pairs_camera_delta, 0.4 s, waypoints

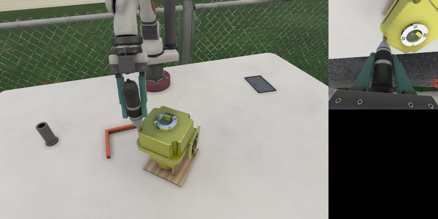R -72 7 453, 6 96 27, 100 -6 -3, 36. Camera 561, -4 -76 -65

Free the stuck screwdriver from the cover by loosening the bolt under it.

position x=-2 y=+2 z=+2 rotation rx=-0.1 ry=-0.3 rz=+0.4 grip=-36
